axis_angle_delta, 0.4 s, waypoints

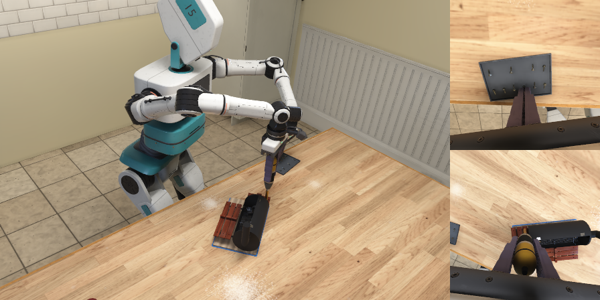R 548 -139 189, 0 -1 -100, 0 -100 1, 36. L 450 212 17, -17 3 -98, -16 -99 0, 2. Base. Camera 935 -1310 1094, -37 75 -55, 88 48 6

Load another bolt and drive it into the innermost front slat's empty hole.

right position: 0.0 0.0 -0.5; rotation: 0.85 0.41 -0.33 0.2; gripper: 2.6
left position: 0.0 0.0 -0.2; gripper: 0.0
base: 0.0 0.0 0.0
